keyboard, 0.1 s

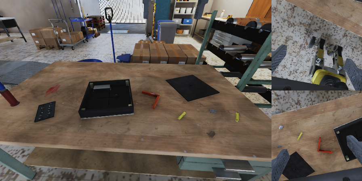R 85 15 321, 0 100 0, -100 0 6, 110. L -285 12 197, 4 100 3, 99 -4 13, 110. Base. Head 4 37. Camera 1295, 0 60 80, 100 0 0

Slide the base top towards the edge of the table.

L> a15 f5 s2 q4 l1
